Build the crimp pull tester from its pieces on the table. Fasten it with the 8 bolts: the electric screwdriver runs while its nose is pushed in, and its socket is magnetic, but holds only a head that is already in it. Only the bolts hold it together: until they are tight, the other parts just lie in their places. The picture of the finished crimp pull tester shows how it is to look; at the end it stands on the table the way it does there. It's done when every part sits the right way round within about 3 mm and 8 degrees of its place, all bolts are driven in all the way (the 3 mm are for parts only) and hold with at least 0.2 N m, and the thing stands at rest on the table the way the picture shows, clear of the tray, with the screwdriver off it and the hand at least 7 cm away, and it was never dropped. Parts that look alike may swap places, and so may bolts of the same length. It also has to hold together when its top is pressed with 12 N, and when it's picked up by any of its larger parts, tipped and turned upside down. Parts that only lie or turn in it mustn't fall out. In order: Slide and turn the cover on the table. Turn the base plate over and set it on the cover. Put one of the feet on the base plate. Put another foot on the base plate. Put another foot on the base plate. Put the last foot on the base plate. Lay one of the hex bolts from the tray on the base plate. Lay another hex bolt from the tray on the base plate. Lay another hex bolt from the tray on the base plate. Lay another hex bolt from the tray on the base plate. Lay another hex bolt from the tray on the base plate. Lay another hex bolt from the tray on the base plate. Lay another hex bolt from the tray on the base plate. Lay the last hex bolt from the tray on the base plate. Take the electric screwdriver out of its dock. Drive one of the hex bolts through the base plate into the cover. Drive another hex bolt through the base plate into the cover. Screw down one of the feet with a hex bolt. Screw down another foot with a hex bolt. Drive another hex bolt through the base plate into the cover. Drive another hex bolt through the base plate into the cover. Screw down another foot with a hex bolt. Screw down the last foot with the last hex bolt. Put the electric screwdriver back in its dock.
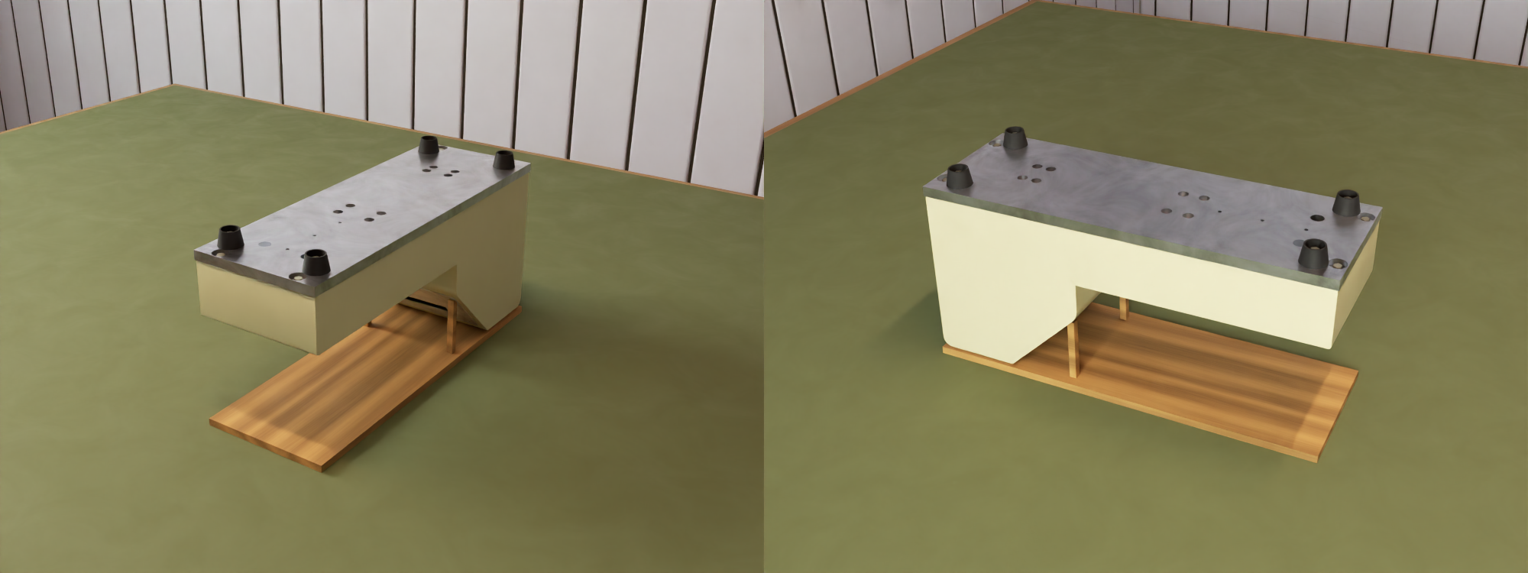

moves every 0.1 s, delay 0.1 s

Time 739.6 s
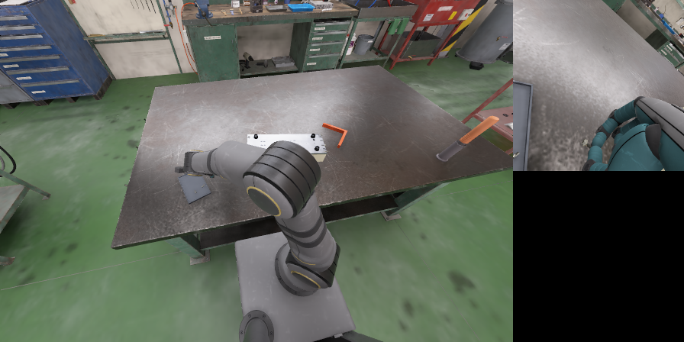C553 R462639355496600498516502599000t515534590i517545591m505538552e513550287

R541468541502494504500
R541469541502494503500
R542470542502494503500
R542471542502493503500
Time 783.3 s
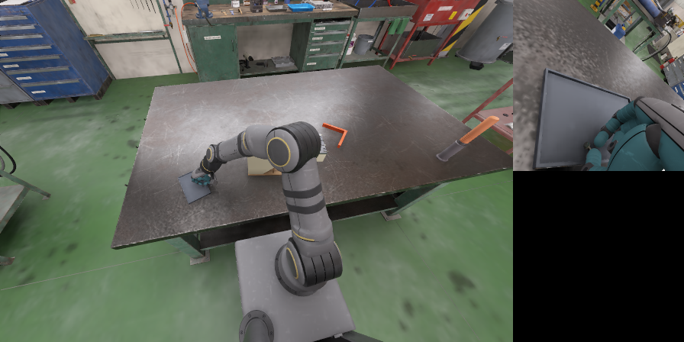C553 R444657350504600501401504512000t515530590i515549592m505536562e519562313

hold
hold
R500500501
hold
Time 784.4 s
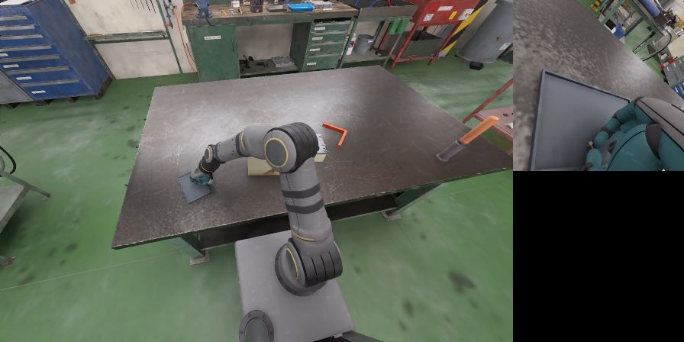C553 R443657350504600501401504512000t514531590i515548592m505536562e518562313

R501500500t500504500i501495500
Rt500504500i500496499
R501501500t500501499i500498499
Rt501503497i501496497m500500498
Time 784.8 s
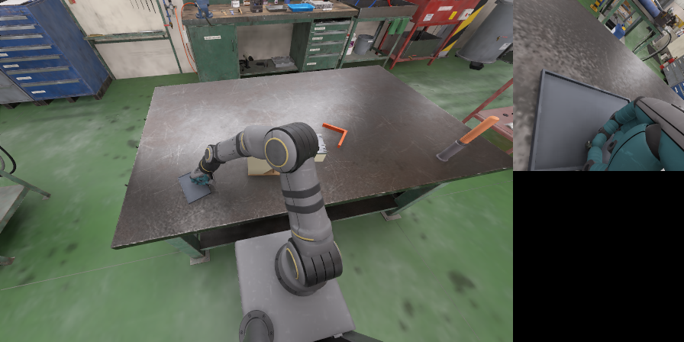C553 R443657350504600501401504512000t514534591i516545592m505536562e518562313

R501500501t501504496i501495496m500500497
Rt501505496
R501500500t501506497i501494497m500500497
Rm500500497
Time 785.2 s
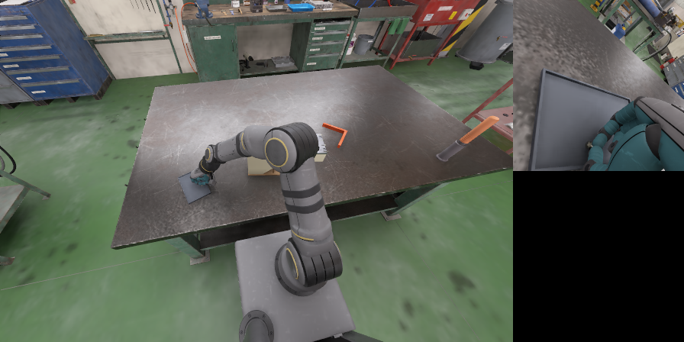C553 R443657350504600501401504512000t515534589i516544591m505536559e518562313

hold
Rm500500497
hold
Rm500500497
Re506503505
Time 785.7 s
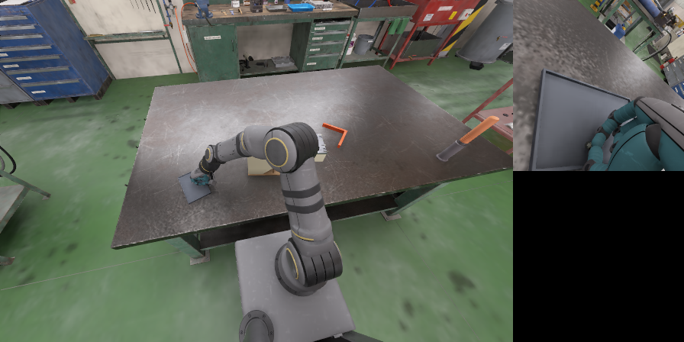C553 R443657350504600501401504512000t515534590i517544592m505536555e518562313

R500495500m500501498
R501488500
R501485500
hold
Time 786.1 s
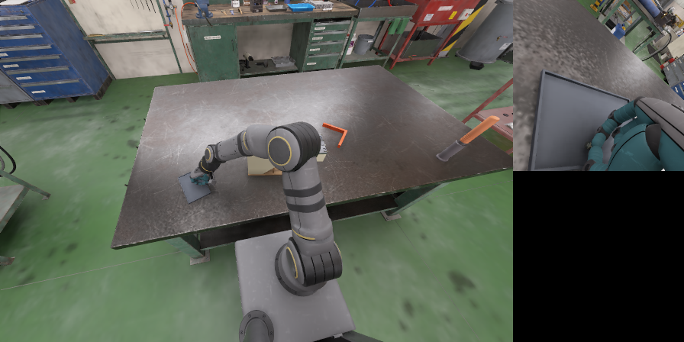C553 R443656350504600501401504512000t515534590i517544592m505537553e519562314

hold
hold
R500499500
hold
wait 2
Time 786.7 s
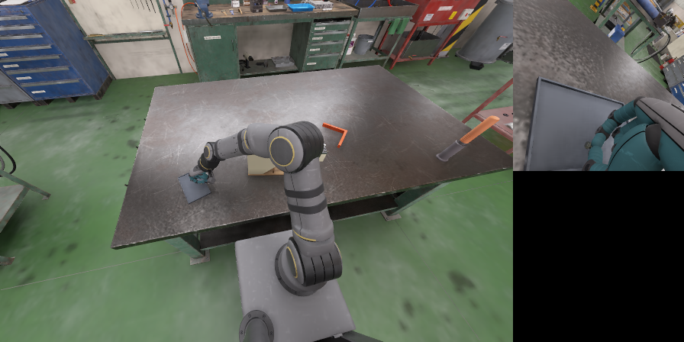C553 R443653350504600501401504512000t515534590i517544592m505537553e520561313

R501499501
R506492503500504501500
R511484506499508501500
R518478511499514501500
R524477514498518502500
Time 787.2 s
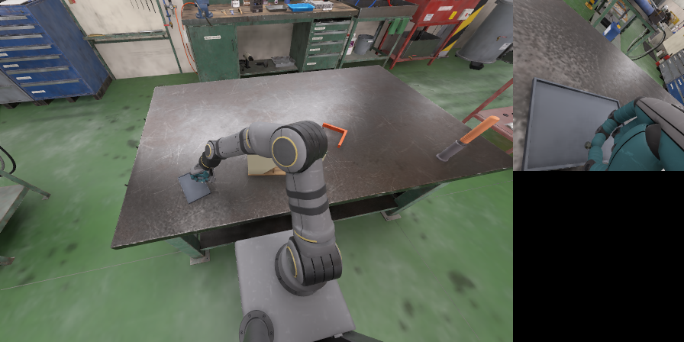C553 R446650351503600500402503519000t515534590i517544592m505537553e522559310

R528478517498521502500
R530479518498523503500
R529479517498523502500t502505498
R529479517499523502500
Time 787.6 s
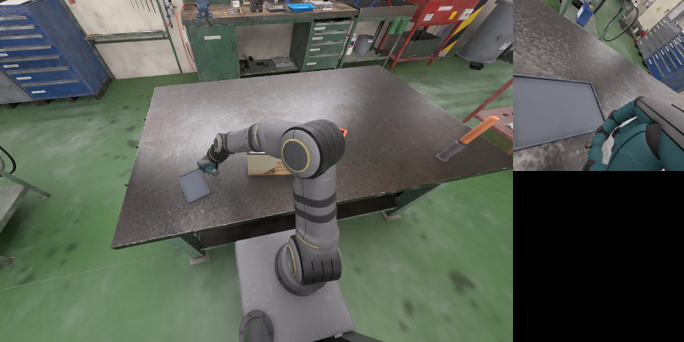C553 R454643357500600497410501543000t515534590i517544592m505537553e526554303

R529479517499523502500
R529479518499523502500t501506497
R529478518498523502500
R528478518498523502500
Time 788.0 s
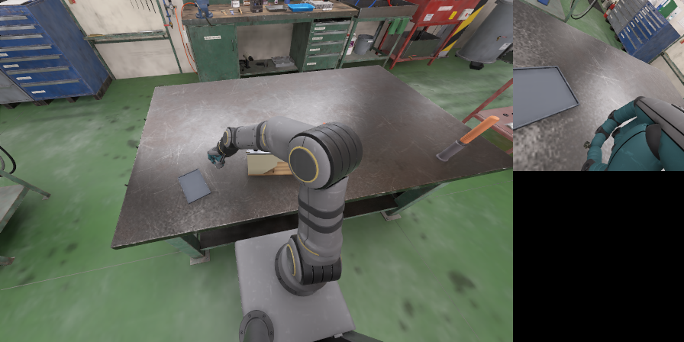C553 R462637361497600496422500562000t515534590i517544592m505537553e527551298

R528478517498523502500i500494496
R529478517499523502500
R530479517499523502500
R530479518499523502500
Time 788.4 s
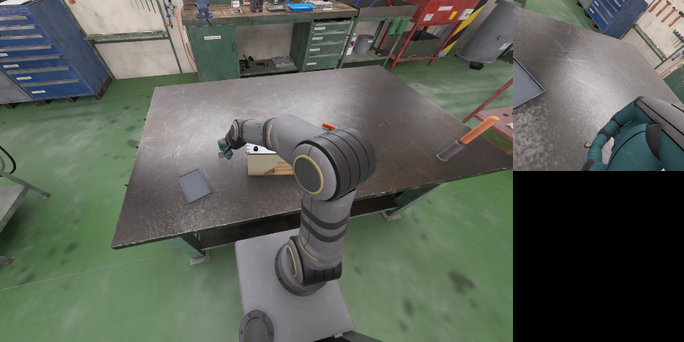C553 R471630367494600495441500580000t515534590i516544592m505537553e528548291

R530479518498523502500
R530479518498523502500
R530479517498523502500
R530479516499523502500
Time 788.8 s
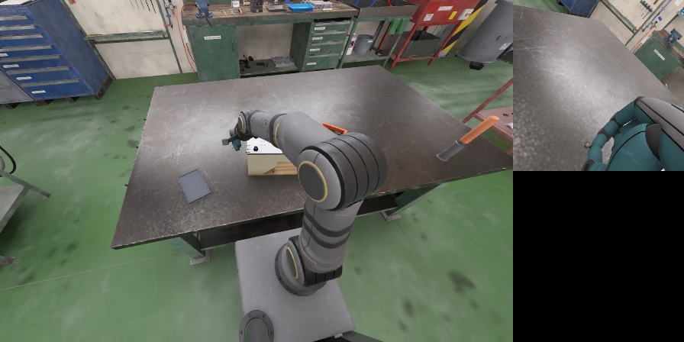C553 R481623373490599496463501593000t515534590i516544592m505537553e529547288

R530480516499523502500
R529483516499523502500
R523494513499518502500
R515506509499512501500
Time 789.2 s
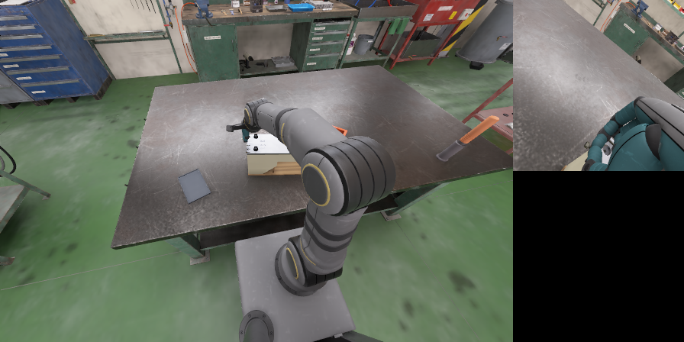C553 R490617378487599497488501599000t515534590i516544592m505537553e530546285

R508510504
R503508502
hold
hold
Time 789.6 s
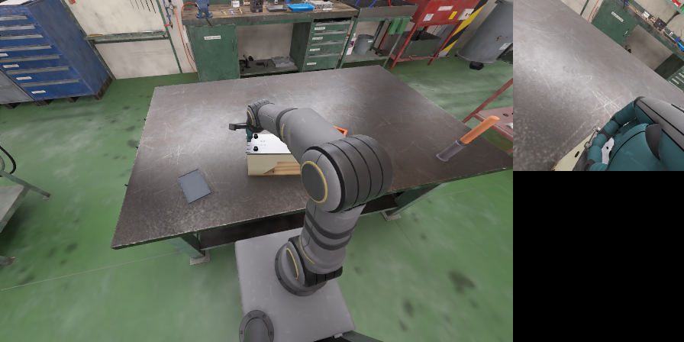C553 R492619379486599497496502600000t515534590i516544592m505537553e530547286

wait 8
R500500500
R500501499
R499502499
hold
